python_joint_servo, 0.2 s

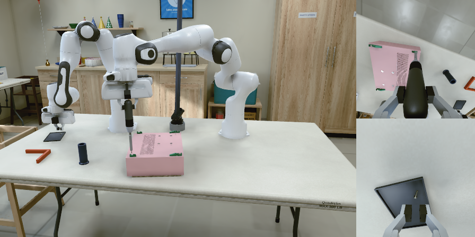R joints -50 14 -12 159 22 8 94, 204 -704 44, 0 0 -100, -6 100 0, 12. L joints 23 40 21 63 -15 78 64, 659 -83 322, 2 1 -100, 35 -94 -1, 32. Camera 1748 316 617, -94 -17 -29, -17 99 -1
right.servo_j([-0.867, 0.249, -0.215, 2.768, 0.376, 0.139, 1.635])
right.gripper.move(0.012)
left.servo_j([0.409, 0.704, 0.374, 1.108, -0.267, 1.361, 1.109])
left.gripper.move(0.032)

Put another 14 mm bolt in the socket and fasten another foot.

right.servo_j([-0.869, 0.249, -0.214, 2.768, 0.378, 0.139, 1.633])
left.servo_j([0.409, 0.703, 0.375, 1.106, -0.266, 1.363, 1.107])
left.gripper.move(0.000)
